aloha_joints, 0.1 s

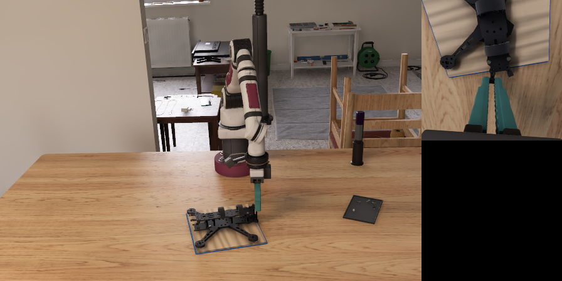R joints -11 39 100 -13 48 -91, 409 83 70, 0 0 -100, -100 1 0, 8. Camera 1703 94 830, -92 -10 -38, -9 99 -6
[-0.200, 0.679, 1.746, -0.218, 0.837, -1.587, 0.10]

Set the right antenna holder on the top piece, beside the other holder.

[-0.196, 0.688, 1.753, -0.217, 0.816, -1.580, 0.01]
